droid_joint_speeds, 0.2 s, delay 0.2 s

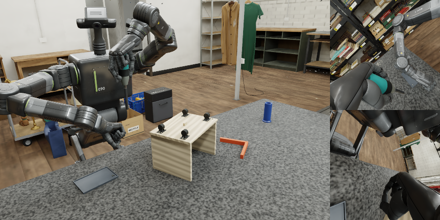R joints 97 51 -106 106 -47 54 68, 415 -112 81, 27 35 -90, -73 69 5, 0, tips 18 40 106, 20 53 108, 7 44 66, -10 41 60, -21 41 54. L joints 122 0 -83 47 127 -82 -38, 512 -109 404, 2 0 -100, 3 100 0, 28, tips 15 -20 124, 24 -63 125, 6 -63 125, -11 -43 56, -22 -42 51. Torso joints 224. Base. Camera 1324 -484 600, -78 52 -35, 57 82 -4

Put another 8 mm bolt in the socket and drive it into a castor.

[-0.29, -0.01, 0.45, -0.42, 0.50, 0.45, -1.08, 1.00, 0.000, 0.000, 0.000, 0.000, 0.000, 0.000, 0.000, 0.000, 0.000, 0.000, 0.000, 0.000, 0.000, 0.000, 0.000, -0.06, 0.02, -0.02, 0.09, 0.02, 0.08, -0.05, 0.87, 0.000, 0.000, 0.000, 0.000, 0.000, 0.000, 0.000, 0.000, 0.000, 0.000, 0.000, 0.000, 0.000, 0.000, 0.000, -0.008, 0.000, 0.000, 0.00]
